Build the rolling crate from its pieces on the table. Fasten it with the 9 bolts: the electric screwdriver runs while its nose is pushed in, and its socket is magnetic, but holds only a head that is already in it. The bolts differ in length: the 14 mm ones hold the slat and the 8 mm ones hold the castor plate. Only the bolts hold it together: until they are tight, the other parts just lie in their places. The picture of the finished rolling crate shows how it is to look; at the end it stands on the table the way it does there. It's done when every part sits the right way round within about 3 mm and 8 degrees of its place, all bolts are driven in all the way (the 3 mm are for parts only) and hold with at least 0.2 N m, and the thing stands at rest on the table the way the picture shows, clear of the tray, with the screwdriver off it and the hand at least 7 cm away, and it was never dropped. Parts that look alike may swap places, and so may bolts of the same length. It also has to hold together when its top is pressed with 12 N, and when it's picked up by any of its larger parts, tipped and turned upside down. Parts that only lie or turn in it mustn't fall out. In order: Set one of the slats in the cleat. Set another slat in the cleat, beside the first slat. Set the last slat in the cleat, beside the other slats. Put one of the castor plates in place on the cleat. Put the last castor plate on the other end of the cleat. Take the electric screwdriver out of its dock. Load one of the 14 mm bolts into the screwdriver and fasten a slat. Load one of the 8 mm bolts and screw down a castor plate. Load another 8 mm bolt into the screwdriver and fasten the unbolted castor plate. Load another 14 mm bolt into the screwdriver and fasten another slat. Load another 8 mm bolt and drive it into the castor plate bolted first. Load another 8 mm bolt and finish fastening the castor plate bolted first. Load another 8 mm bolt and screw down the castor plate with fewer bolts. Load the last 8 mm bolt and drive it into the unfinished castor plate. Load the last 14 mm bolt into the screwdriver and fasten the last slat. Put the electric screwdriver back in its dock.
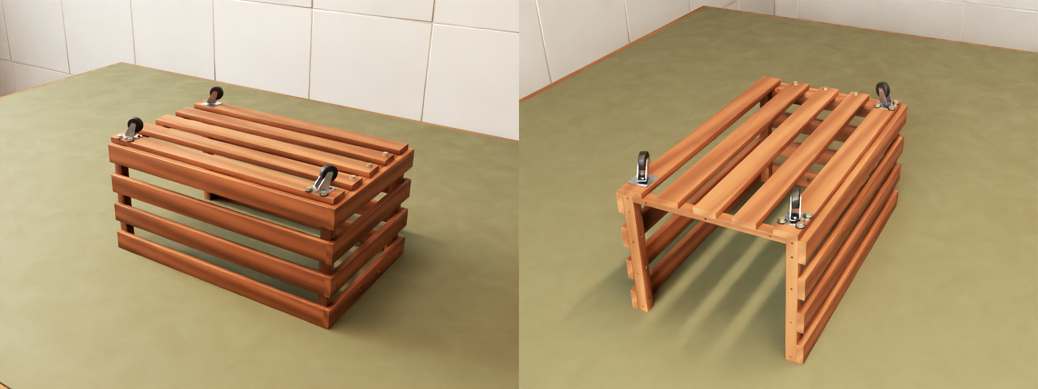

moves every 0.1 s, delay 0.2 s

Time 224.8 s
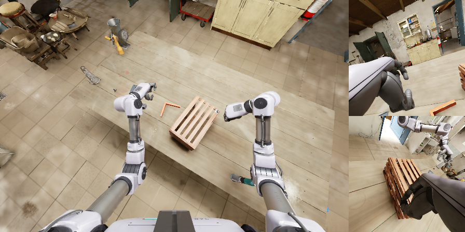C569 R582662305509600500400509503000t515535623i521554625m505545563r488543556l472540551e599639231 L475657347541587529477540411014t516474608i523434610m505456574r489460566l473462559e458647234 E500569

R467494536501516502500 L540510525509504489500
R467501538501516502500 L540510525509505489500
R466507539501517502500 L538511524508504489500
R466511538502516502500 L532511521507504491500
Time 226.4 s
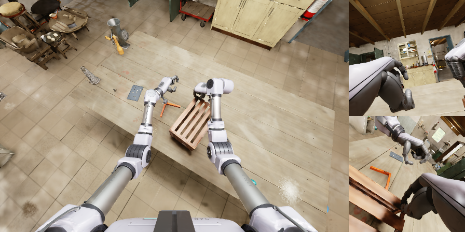C569 R543673347500600500421500562000t515535623i521554625m505545563r488543556l472540551e554635256 L508665367568562539483565426013t516474608i523434610m505456574r489460566l473462559e464636252 E500569

hold
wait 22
R500501500
R499502501
R499503502
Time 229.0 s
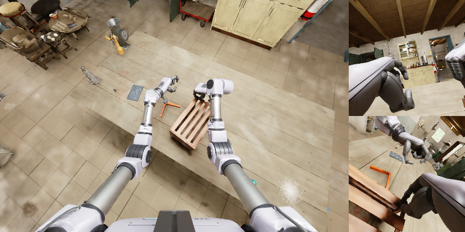C569 R543673347500600500421500562000t515535624i521554625m505545563r488543556l472540551e554636255 L508665367568562539483565426013t516474608i523434610m505456574r489460566l473462559e464636252 E500569

R499502502
R500502501
R500502501
R500502500
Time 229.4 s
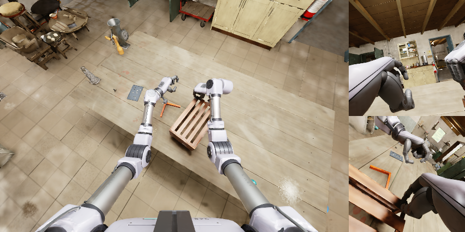C569 R543674347500600500421500562000t515535624i521554625m505545563r488543556l472540551e554635256 L508665367568562539483565426013t516474608i523434610m505456574r489460566l473462559e464636252 E500569

R500501500
R500502500
hold
R500501500
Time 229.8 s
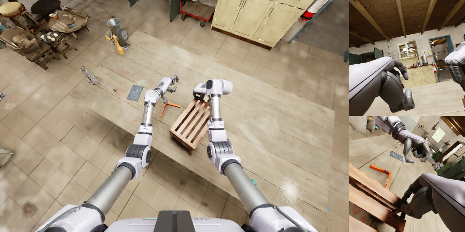C569 R543675347500600500421500562000t515535624i521554625m505545563r488543556l472540551e554635256 L508665367568562539483565426013t516474608i523434610m505456574r489460566l473462559e464636252 E500569

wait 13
Ri499491497
hold
hold
Rt502510497i499491496
hold
Rt503510497
hold
Ri499492497
Rt501505499i500496499
Rt499500500i500499500
Rt500499500i500501500
Rt500499500
Ri500501500
Rt500499500i500501500
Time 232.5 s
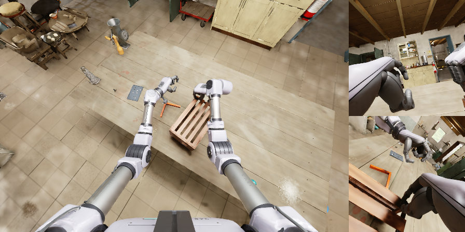C569 R543676347500600500421500562001t514534624i521555625m505545563r488543556l472540551e554635256 L508665367568562539483565426013t516474608i523434610m505456574r489460566l473462559e464636252 E500569

Rt501495500i501506500m500500501r500500501l500500501
Ri501507500m500499505r500499505l500499504
Rm500498507
Rt500499500m500498508r500499505l500499504
Rt500501500m500500506r500499505l500499504
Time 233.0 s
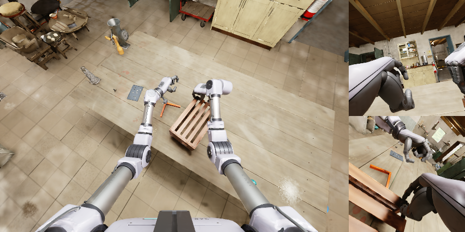C569 R543676347500600500421500562008t515529624i522561625m505544565r488542558l472540553e554635256 L508665367568562539483565426013t516474608i523434610m505456574r489460566l473462559e464636252 E500569

Rm500501504r500499505l500499504
R500499500m500501503r500499504l500499504
R500497500
R500494500
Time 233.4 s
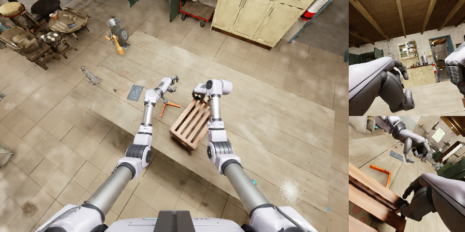C569 R543676347500600500421500562009t515530624i522563625m505544573r489541565l473538558e554635256 L508665367568562539483565426013t516474608i523434610m505456574r489460566l473462559e464636252 E500569

R499492500
R499490500
R500488500
R500488500
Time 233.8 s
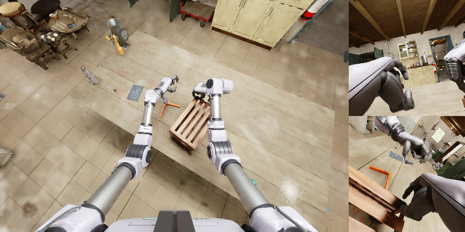C569 R543673347500600500421500562009t515530624i522563625m505544574r489540566l473538560e554635256 L508665367568562539483565426013t516474608i523434610m505456574r489460566l473462559e464636252 E500569

R500491500
R500495500
hold
hold
